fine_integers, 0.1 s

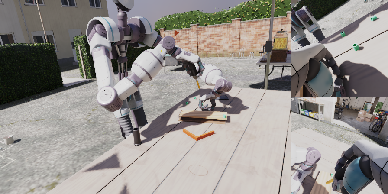R 555 14 1098, -2 37 -93, 98 18 6, 25, tips 23 36 153, 33 79 153, 8 82 153. L 537 245 759, -5 4 -100, 99 9 -5, 1, tips 24 -43 133, 27 -74 136, 9 -54 93. Base. Camera 1056 -1065 1352, -61 73 -31, 78 61 -11
55531,1404,109796,-18121,-22107,-4135,2450,2337,3573,15275,3349,7898,15341,845,8229,15306,53695,24498,75911,-20722,-22694,41,107,2418,-4273,13332,2698,-7419,13551,885,-5421,9263,0,0,0

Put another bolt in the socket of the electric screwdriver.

55517,1382,109912,-18129,-22118,-4125,943,2454,6179,14381,3152,6842,14987,839,6856,14724,53759,24438,75799,-20722,-22695,45,212,2403,-4241,13319,2694,-7395,13560,884,-5421,9183,7,-19,-1
